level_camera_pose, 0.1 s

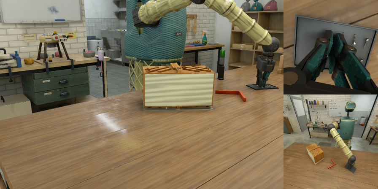R 698 361 1422, -1 98 21, 100 0 3, 6. Base. Camera 387, 0 29 96, 100 1 0
R674590605499598521600500503006 B500500500

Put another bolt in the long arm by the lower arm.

R674585605499598522600500502000
